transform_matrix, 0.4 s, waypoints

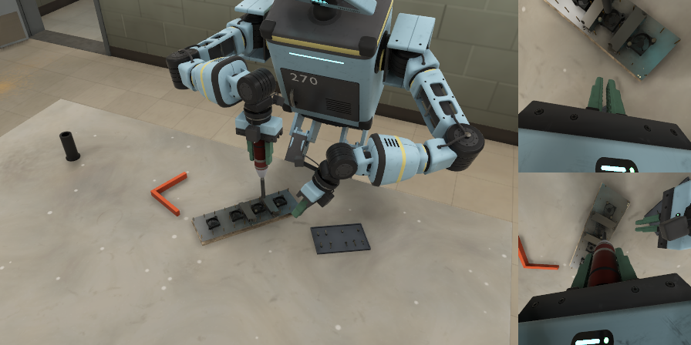R 517 -24 213, 1 6 -100, 1 100 6, 37. L 524 93 63, 17 -44 -88, -93 21 -29, 8. Base. Camera 1352 357 921, -70 -32 -64, -42 91 0
right matrix: -1.000 0.012 0.010 0.517 0.012 0.998 0.057 -0.024 -0.010 0.057 -0.998 0.213; gripper: 0.037
left matrix: -0.312 -0.934 0.173 0.524 -0.873 0.210 -0.440 0.093 0.375 -0.288 -0.881 0.063; gripper: 0.008
base: 0.000 0.000 0.000

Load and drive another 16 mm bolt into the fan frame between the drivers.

right matrix: -0.995 0.097 0.002 0.445 0.093 0.948 0.306 -0.003 0.027 0.304 -0.952 0.231; gripper: 0.027
left matrix: -0.732 -0.677 0.082 0.542 -0.678 0.710 -0.189 0.155 0.070 -0.194 -0.978 0.063; gripper: 0.009
